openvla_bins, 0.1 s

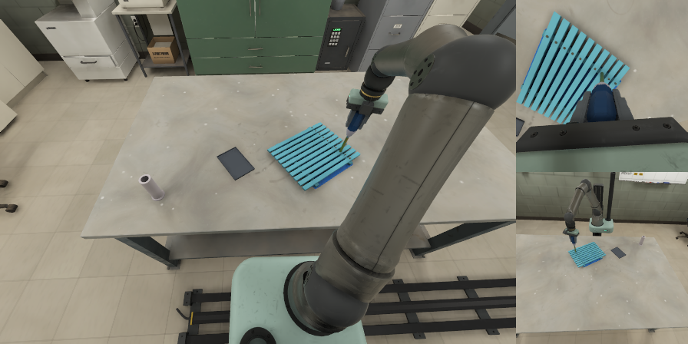R 350 -174 729, -1 57 82, 96 23 -15, 33. Base. Camera 670, 0 -57 -82

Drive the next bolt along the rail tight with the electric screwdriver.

128 126 126 128 128 128 55 128 128 128
